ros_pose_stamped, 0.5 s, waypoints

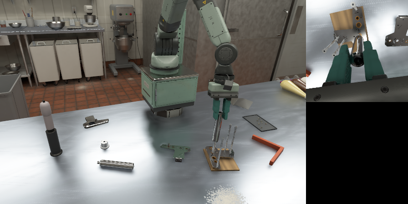R 443 6 200, 17 -6 -98, -34 -94 0, 24. Camera 975 -466 579, -84 32 -44, 35 94 1
pose: {position: {x: 0.4435, y: 0.0063, z: 0.1996}, orientation: {x: 0.981, y: -0.172, z: 0.089, w: 0.016}}
gripper: {position: 0.0239}

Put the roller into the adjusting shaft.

pose: {position: {x: 0.4429, y: 0.0068, z: 0.1876}, orientation: {x: 0.981, y: -0.172, z: 0.090, w: 0.015}}
gripper: {position: 0.0140}
